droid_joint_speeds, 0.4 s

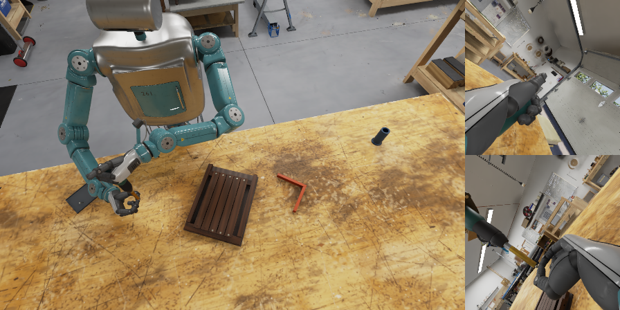R joints 42 31 -48 77 -4 27 145, 595 -72 173, 2 98 21, 100 -3 2, 0, tips 18 39 106, 20 51 108, 7 44 67. L joints 73 12 -58 90 35 -21 115, 590 -142 394, -3 -100 5, -100 3 -3, 0, tips 65 -95 80, 22 -32 66, 5 -29 64. Torso joints 255. Base. Camera 965 223 961, -54 6 -84, 14 99 -3

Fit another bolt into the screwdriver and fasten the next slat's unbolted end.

[0.01, 0.01, 0.00, 0.02, 0.00, -0.02, 0.01, 1.00, 0.000, 0.000, 0.000, 0.000, 0.000, 0.000, 0.000, 0.000, 0.000, 0.00, 0.00, 0.00, 0.00, 0.00, 0.00, 0.00, 1.00, 0.000, 0.000, 0.000, 0.000, 0.000, 0.000, 0.000, 0.000, 0.000, 0.000, 0.000, 0.000, 0.000]
